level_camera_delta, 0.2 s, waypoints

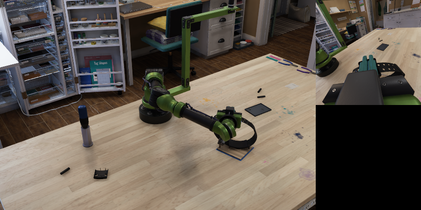R 280 796 1266, 24 19 95, 97 2 -25, 6. Camera 1757, -1 52 86, 100 3 0

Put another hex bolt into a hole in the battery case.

R501502500500500500494
